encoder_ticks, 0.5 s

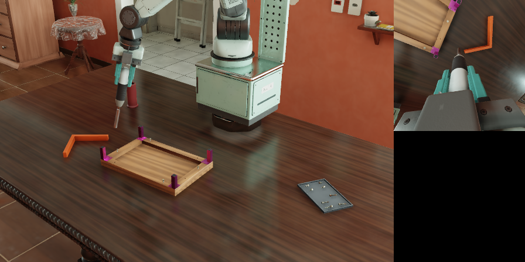R joints -35 43 -69 124 -119 -40 64, 399 -183 240, 16 -17 -97, 67 -70 23, 33. Camera 1365 983 815, -67 -58 -46, -65 76 0
1647,2541,1260,3462,696,1590,2778,33

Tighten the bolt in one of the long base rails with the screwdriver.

1568,2543,1264,3480,634,1471,2877,0
